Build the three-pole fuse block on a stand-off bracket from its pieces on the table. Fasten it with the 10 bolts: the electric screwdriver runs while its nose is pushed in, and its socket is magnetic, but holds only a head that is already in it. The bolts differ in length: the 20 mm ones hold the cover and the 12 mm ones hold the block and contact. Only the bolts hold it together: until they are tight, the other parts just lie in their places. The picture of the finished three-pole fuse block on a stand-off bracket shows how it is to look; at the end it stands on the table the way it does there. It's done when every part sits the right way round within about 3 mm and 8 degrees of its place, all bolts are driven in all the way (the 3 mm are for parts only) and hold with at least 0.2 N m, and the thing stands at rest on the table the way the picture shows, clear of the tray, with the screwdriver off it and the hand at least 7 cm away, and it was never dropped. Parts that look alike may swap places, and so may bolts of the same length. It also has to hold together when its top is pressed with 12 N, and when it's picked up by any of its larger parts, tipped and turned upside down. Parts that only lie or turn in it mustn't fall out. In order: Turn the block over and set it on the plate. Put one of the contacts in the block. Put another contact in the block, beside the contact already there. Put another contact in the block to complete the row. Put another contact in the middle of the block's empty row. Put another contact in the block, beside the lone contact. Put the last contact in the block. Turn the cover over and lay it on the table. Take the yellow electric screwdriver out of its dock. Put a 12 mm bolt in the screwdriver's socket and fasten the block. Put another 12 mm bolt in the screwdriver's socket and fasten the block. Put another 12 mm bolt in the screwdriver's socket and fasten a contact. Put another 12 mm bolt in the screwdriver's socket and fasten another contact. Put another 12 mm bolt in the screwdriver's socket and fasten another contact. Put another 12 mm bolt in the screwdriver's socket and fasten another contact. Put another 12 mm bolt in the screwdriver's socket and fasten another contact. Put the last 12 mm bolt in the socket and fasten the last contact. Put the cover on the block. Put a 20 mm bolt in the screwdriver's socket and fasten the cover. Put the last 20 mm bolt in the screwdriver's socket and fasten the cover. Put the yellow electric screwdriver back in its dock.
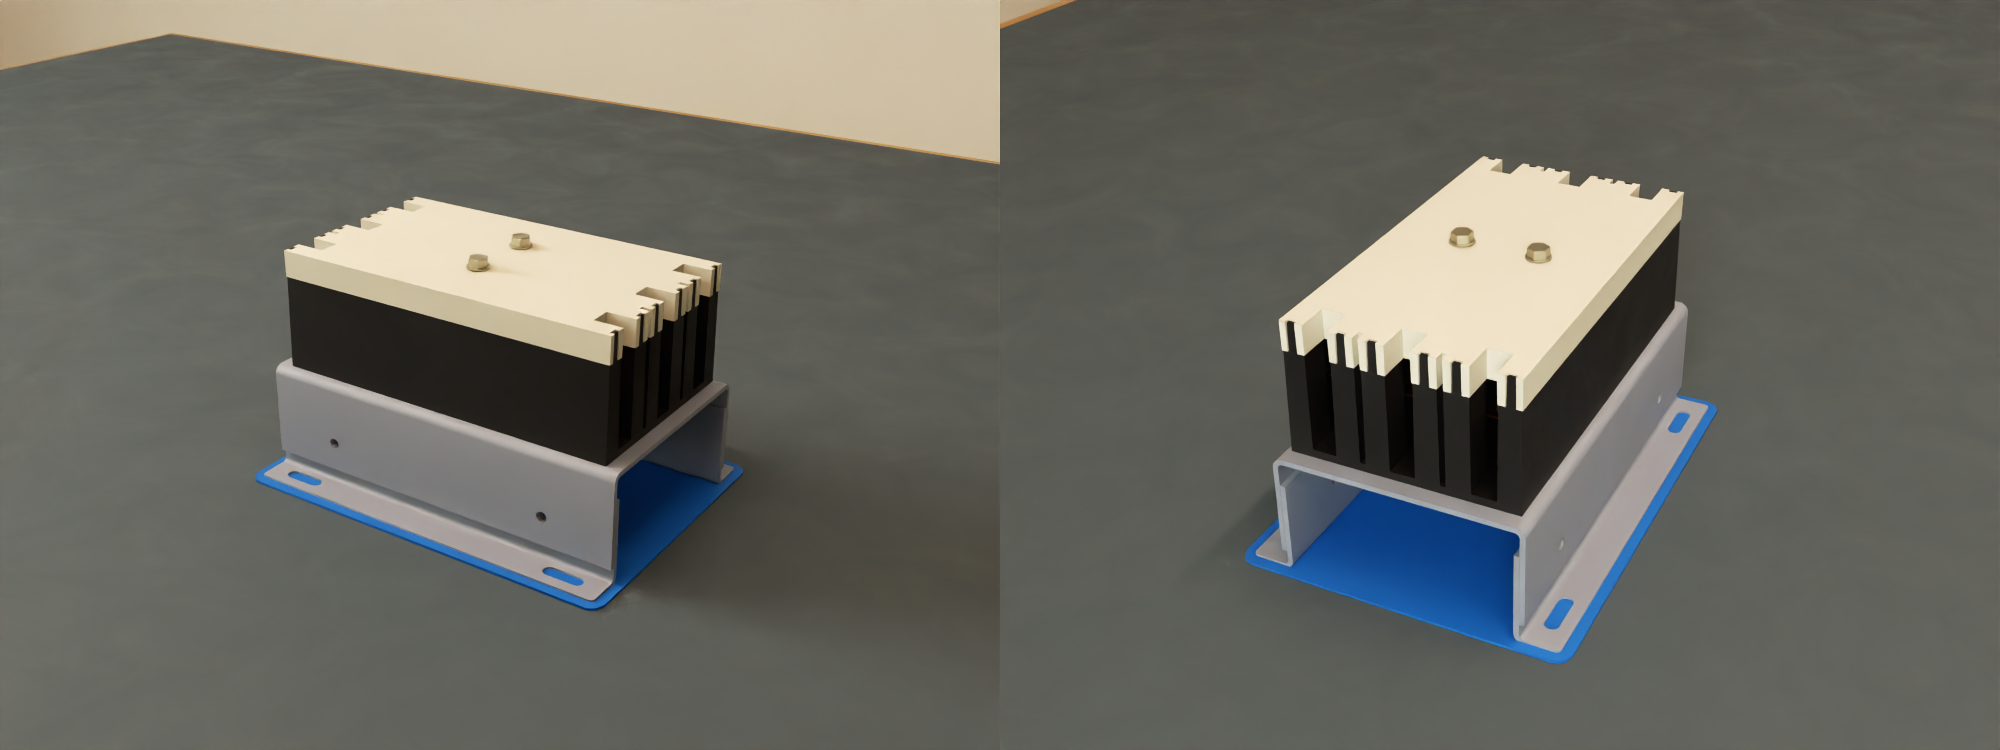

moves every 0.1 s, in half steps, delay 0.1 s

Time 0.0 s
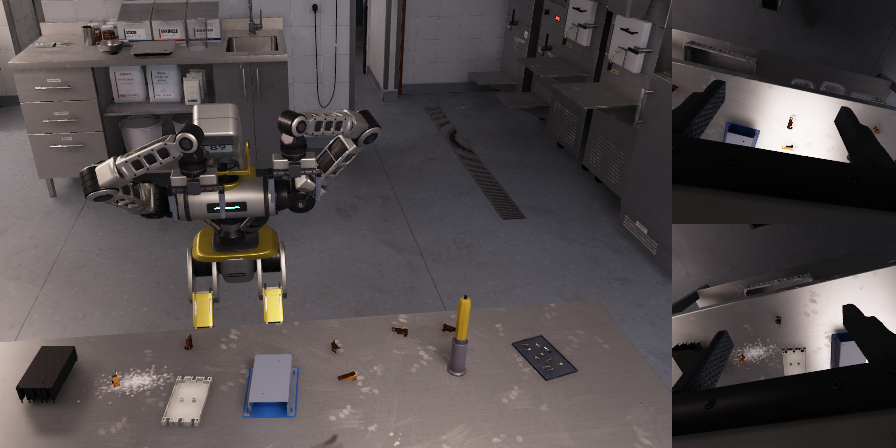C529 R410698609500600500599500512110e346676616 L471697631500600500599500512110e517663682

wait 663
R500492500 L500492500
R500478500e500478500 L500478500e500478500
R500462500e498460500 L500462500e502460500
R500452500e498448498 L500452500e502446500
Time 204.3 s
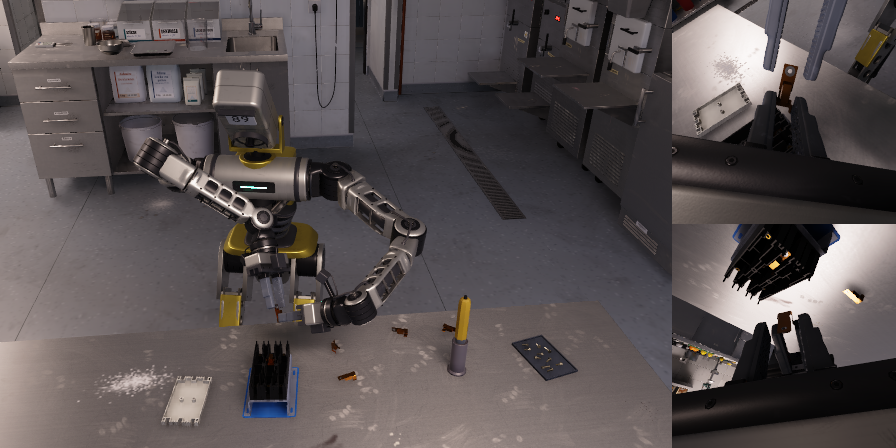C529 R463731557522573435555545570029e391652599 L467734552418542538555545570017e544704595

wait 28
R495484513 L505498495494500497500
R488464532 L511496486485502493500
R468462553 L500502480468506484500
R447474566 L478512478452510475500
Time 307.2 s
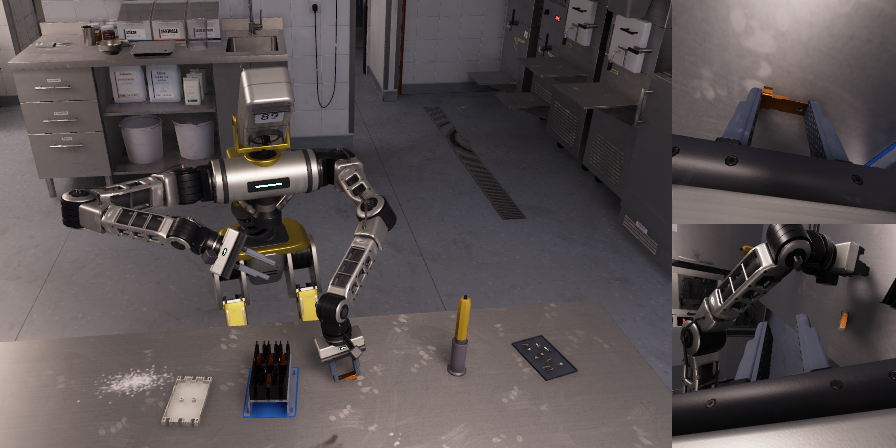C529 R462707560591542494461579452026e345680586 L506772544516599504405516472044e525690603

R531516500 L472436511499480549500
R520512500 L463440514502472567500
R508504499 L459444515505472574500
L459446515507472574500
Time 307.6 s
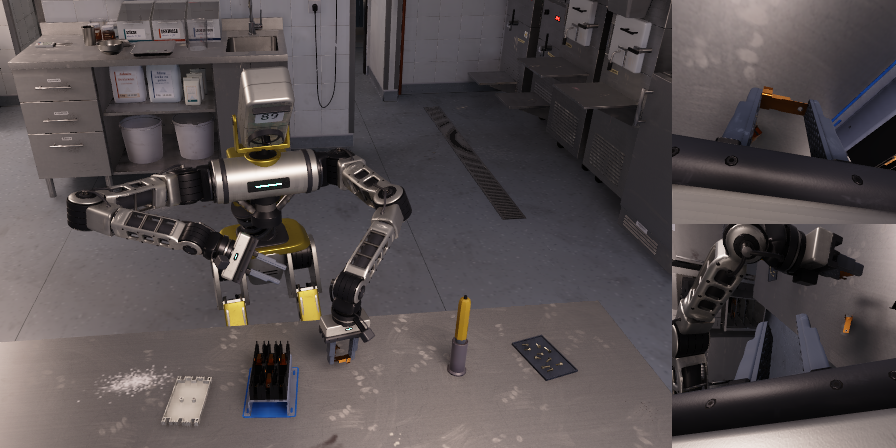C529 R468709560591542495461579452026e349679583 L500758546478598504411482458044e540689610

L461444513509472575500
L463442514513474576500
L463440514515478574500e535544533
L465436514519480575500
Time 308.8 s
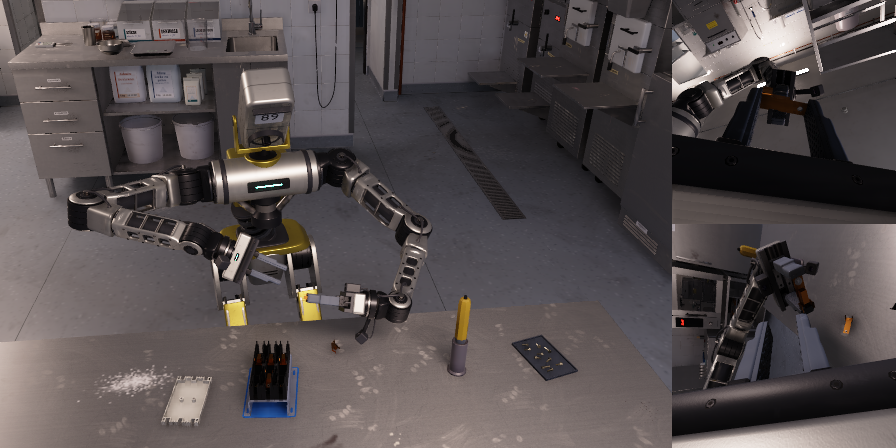C529 R468709560591542494461579452026e349679583 L480719555403474496518448416044e550722627

L493468507510504536500
L495480505506504523500
hold
L500500500502500502500
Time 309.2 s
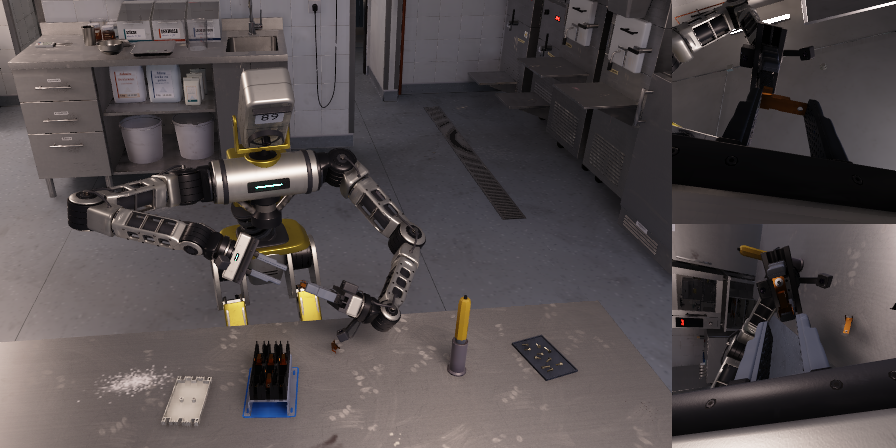C529 R468709560591542494461579452026e349679583 L479713556411454495526459413044e547726627

hold
hold
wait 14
R502500500
R514506499
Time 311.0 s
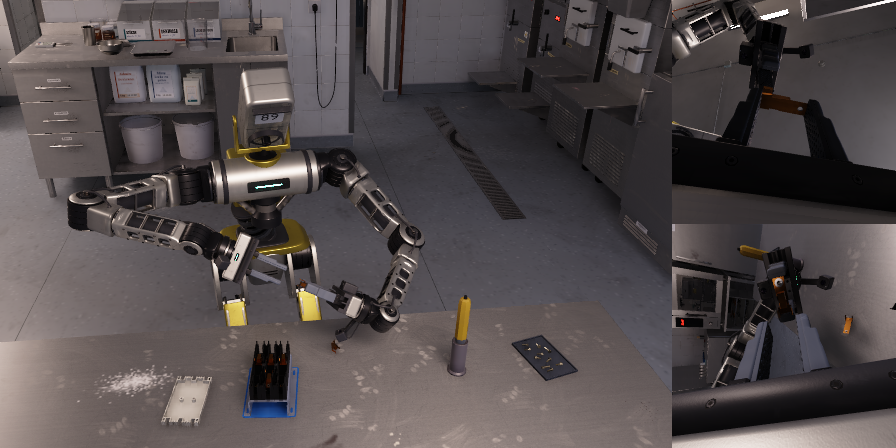C529 R468709560591542494461579452026e349679583 L479713556412453495527460412044e547727627

R531514498498500502500
R535518496e537482478
R531516498
R521512498
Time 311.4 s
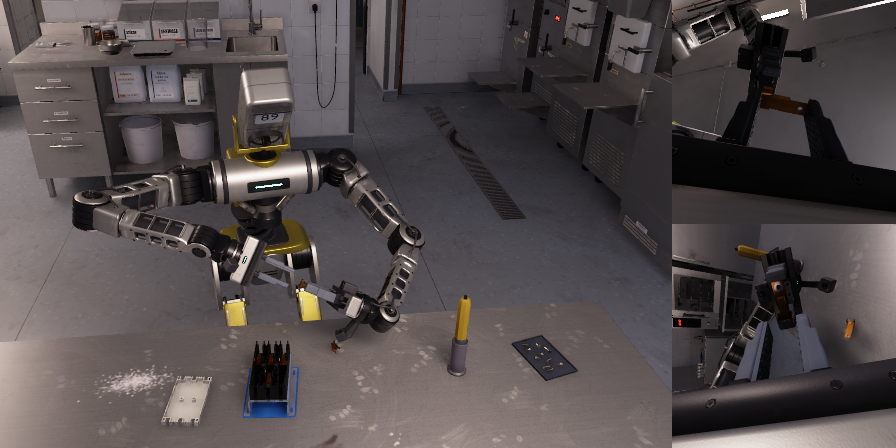C529 R474712559590542494460578451026e356676579 L480713556412453495527460412044e547726627

R514510501
R510504500
R506502499 L500498500
hold
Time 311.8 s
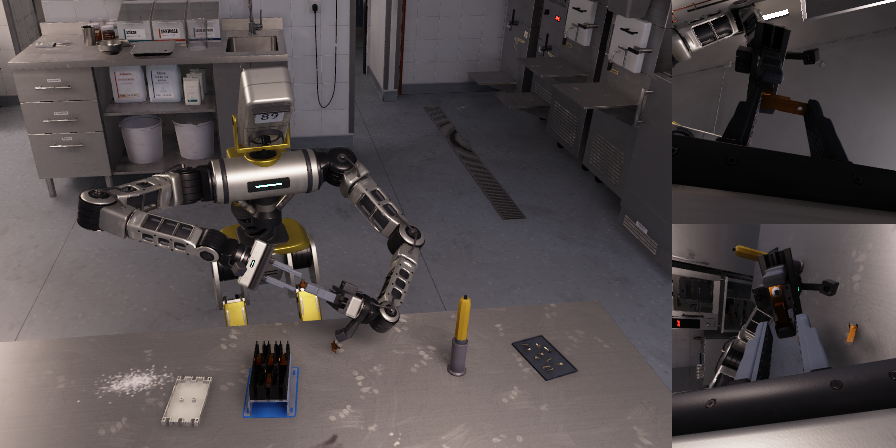C529 R477714559590542494460578451026e358676578 L479713556412453495527460412044e547726627

R502500500
hold
hold
hold
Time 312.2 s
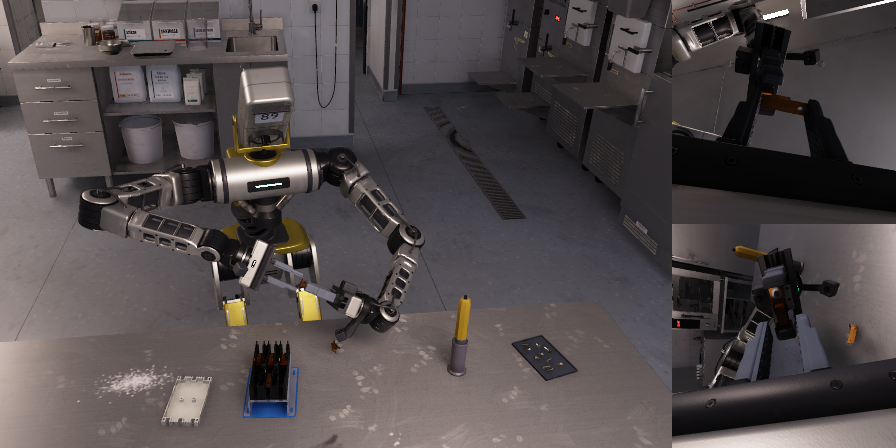C529 R477714559590542494460578451026e359675577 L479713556412453495527460412044e547726627

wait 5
R500500500500500500493
hold
hold
R500500500500500500493
hold
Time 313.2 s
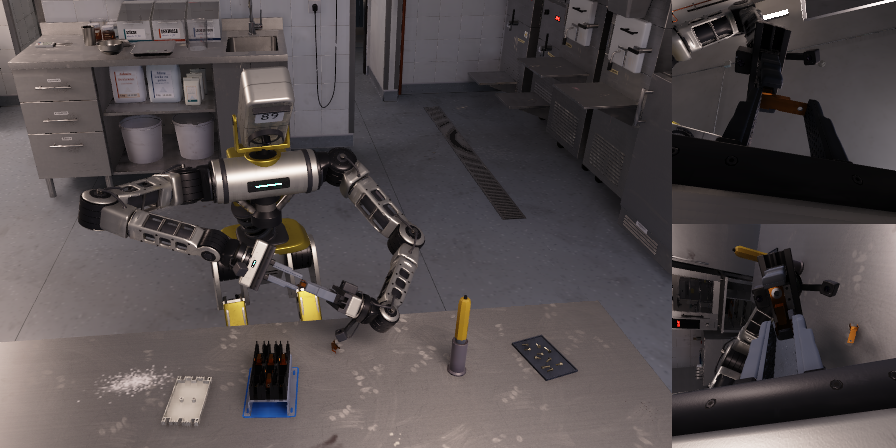C529 R477714559590542494460578451017e359675577 L479713556412453495527460412044e547726627

hold
hold
R500500500500500500493
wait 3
L500500500500500500516
hold
hold
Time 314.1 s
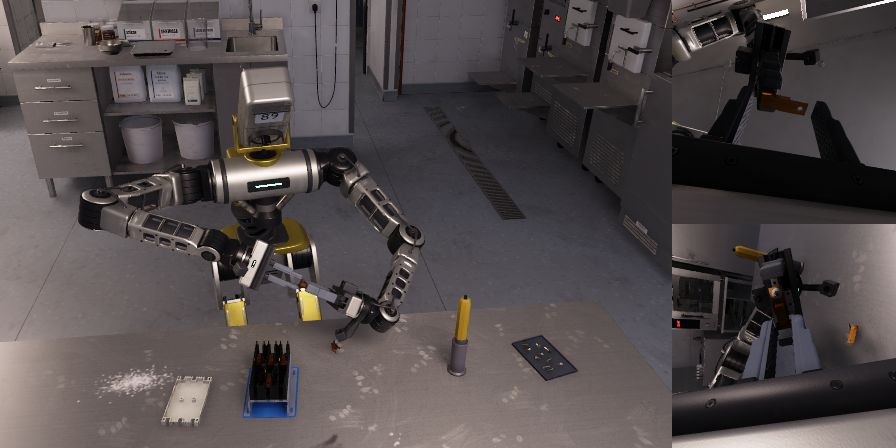C529 R477714559590542494460578451017e359675577 L479713556412453495527460412060e547726627

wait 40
R498500500 L502502500
R483504493503500505500 L518510501
R464508483508502514500 L538522503500500498500
R456526463518506526500 L539538507504494480500
R458548443525510539500 L530552514510486455492
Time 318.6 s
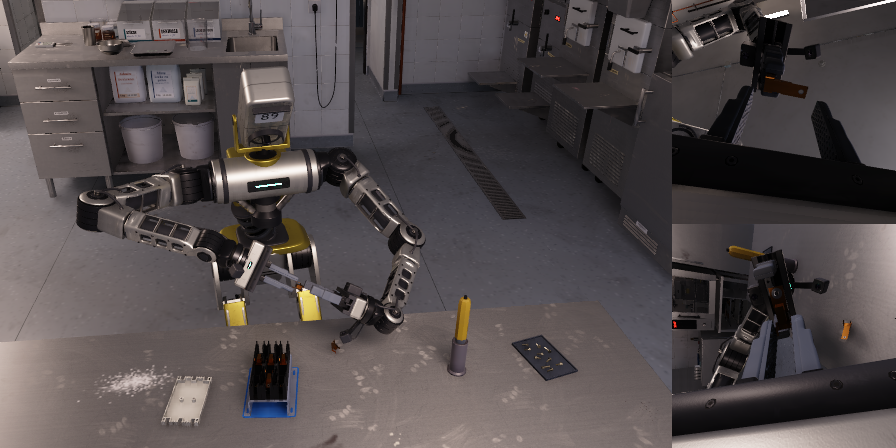C529 R472715556587549495454577455017e356677579 L484717556411455494526459412060e550725629

R457562433528514548500 L519556518513482439500
R456562429527516550500 L509554518514480433500
R452562428525518549500 L503552517515480432500
R450562430522520549500 L507552518515480430500e547412533
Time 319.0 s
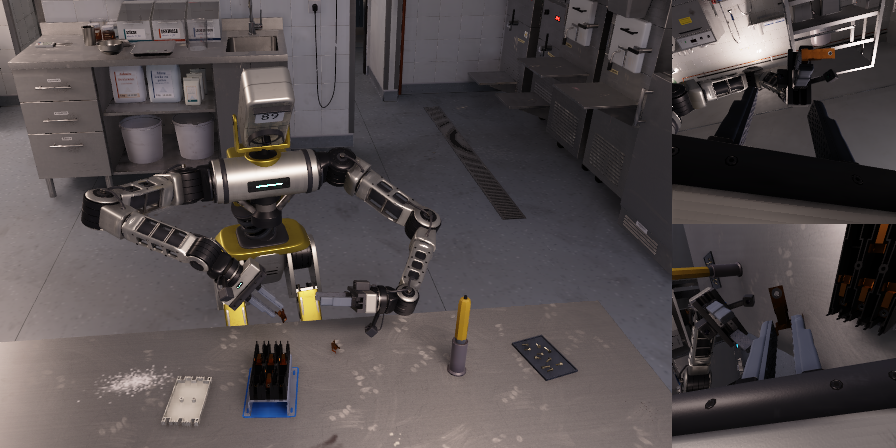C529 R464726544569572499430566474017e362674576 L488727559402492481521458412052e561717638

R455556435518520546500e571484480 L511552520515480430500
R460550440515518541500 L512550521515478432500
R471546456511514530500 L512548521514478433500
R484546477505508519500 L512544521514480433500
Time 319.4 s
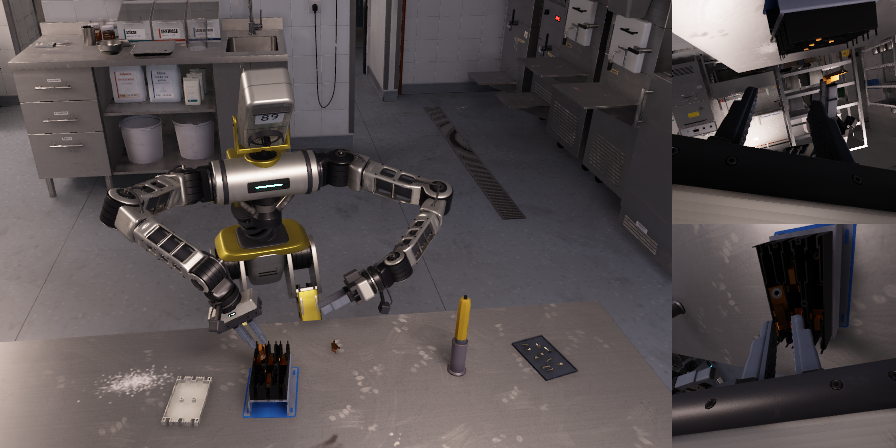C529 R454739530542591504409542493017e377672571 L489738564416543468513459410052e568698643

R492542490 L512544521516482434500e458352452
R496532497 L516546521517480432500e421334435
R498520500500500500500 L525542521514480433500e402358435
L527536521513480439500e414414446
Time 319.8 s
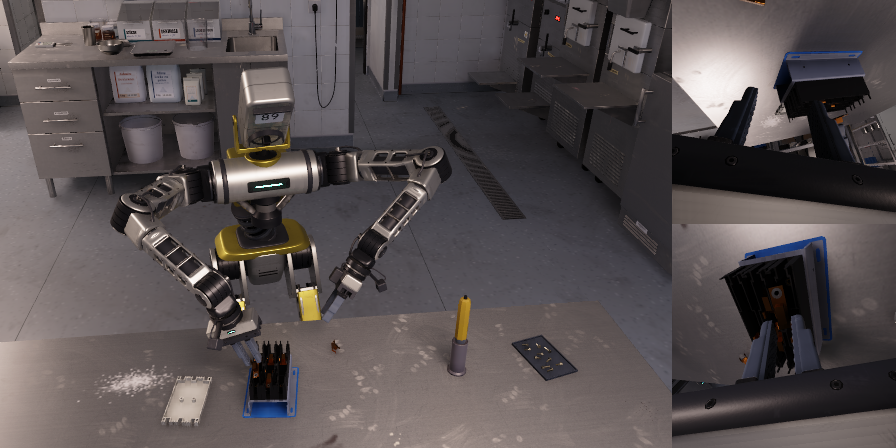C529 R452748527534594505406534498017e381676569 L492749569456583465506465407052e555661631

L523528518511482449500e441466455
L516522513510486457500e462500463
L510516510508490467500e477514469
L506512509504492476500e488518475
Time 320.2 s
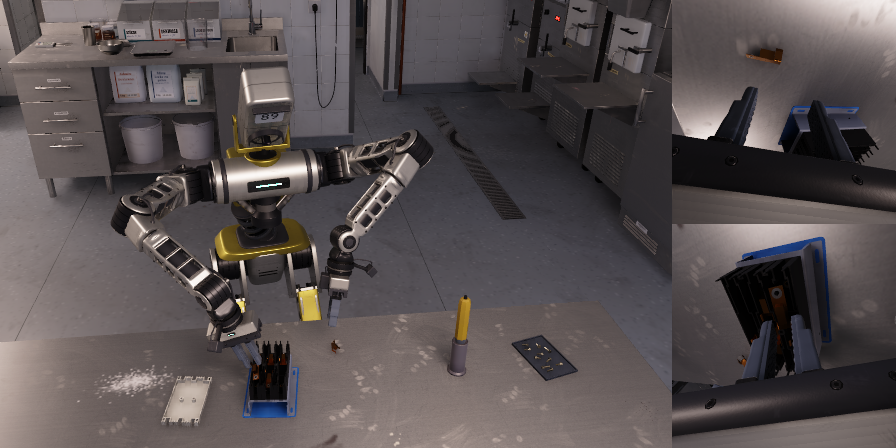C529 R452748527534594505406534497017e382676569 L496755572492595470505470405052e546659623

L503508507503496486500
hold
hold
hold
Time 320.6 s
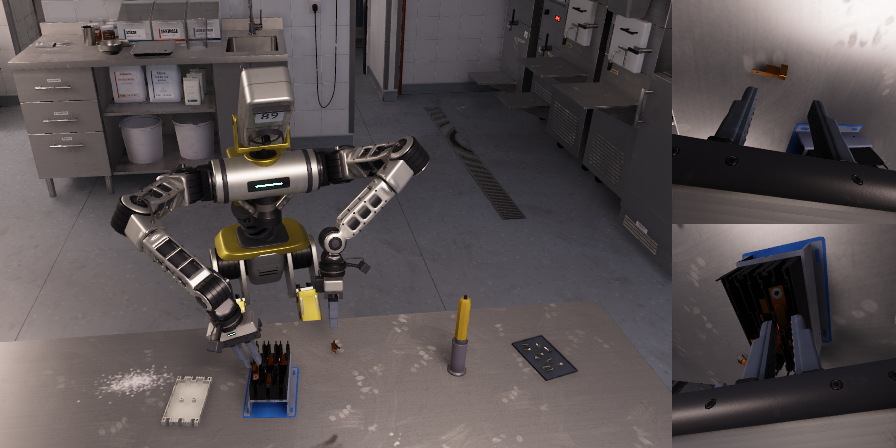C529 R452748527534594505406534497017e382675569 L497756574501596471505471404052e544660621

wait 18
R500502500
R500506500
R500508500
R500506500
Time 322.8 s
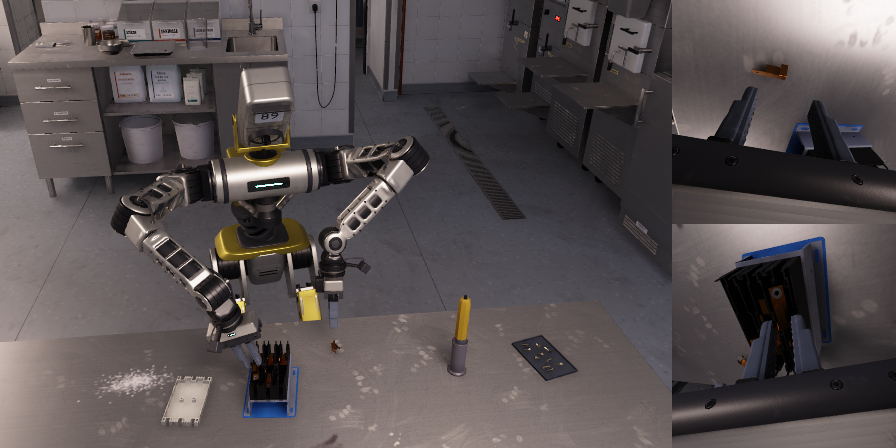C529 R452749527534594505406534498017e382676569 L497756574501596471505471404052e544660621

R500504500
R500504500
R498504500
R498504502
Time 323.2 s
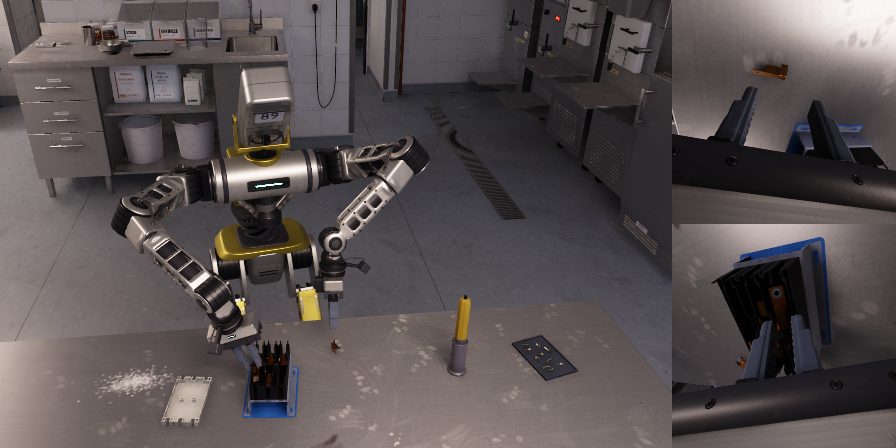C529 R452750527534594505406534497017e382676569 L497756574501596471505471404052e544660621

R498504502500500502500
R498504500499500504500
R500504500500500510500
R502504500501500518500
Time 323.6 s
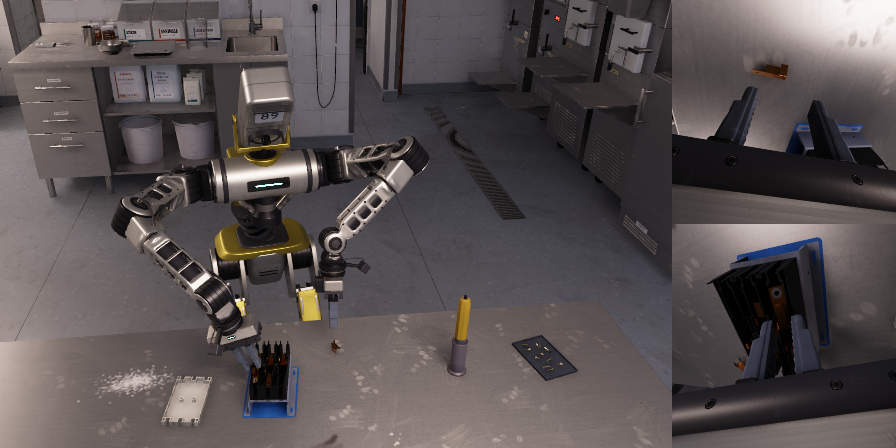C529 R451751527532595505405532497017e383676569 L497756574501596471505471404052e544660621

R504506501499500526500
R504506499498500532500
R506506499498502532500
R506506499499502530500e557510500
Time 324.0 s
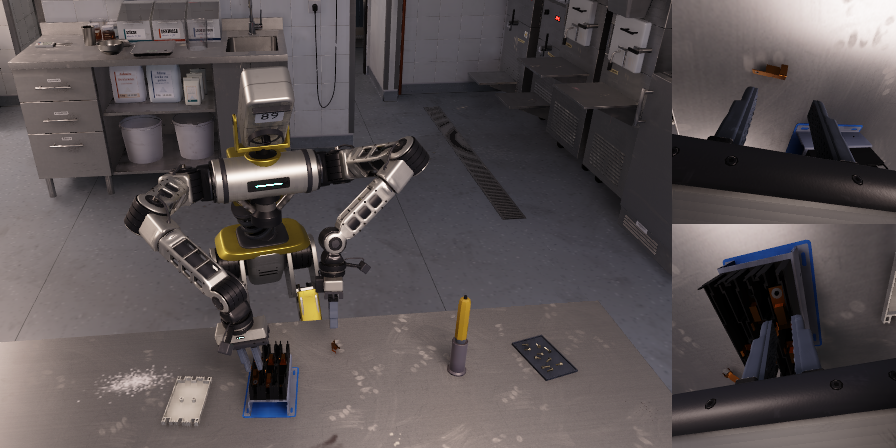C529 R452752527515599505401515497017e392674568 L497756574501596471505471404052e544660621

R502508500498500522500
R500508502496500509500
R500506502493500503500
R500506502494500501500
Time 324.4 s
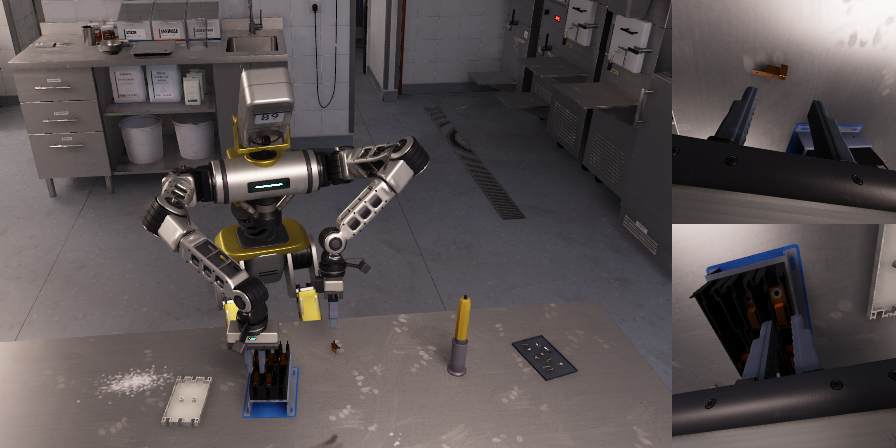C529 R453754527499600503400499498017e400675569 L497756573501596471505471404052e544660621

R502504502496500499500
hold
R500500500
hold
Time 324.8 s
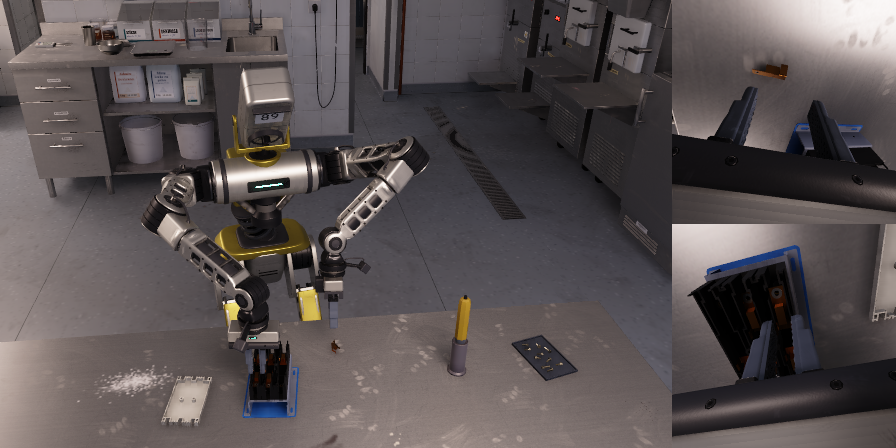C529 R453754527499600500400499498017e400675569 L497756573501596471505471404052e544660621

hold
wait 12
R500500500498500500515
R500500500498500500507
hold
